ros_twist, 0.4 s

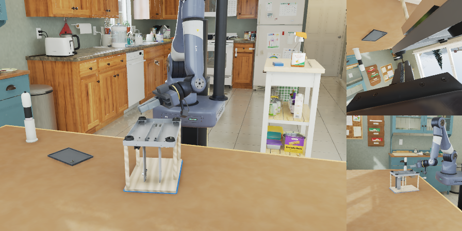R 431 -31 199, 68 -67 -30, 70 71 0, 6. Base. Camera 1422 395 484, -92 -29 -28, -30 95 0

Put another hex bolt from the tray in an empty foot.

twist: {linear: {x: -0.003, y: 0.005, z: -0.002}, angular: {x: 0.00, y: 0.00, z: 0.00}}
gripper: {position: 0.000}
cmd_vel: {linear: {x: 0.000, y: 0.000}, angular: {z: 0.000}}
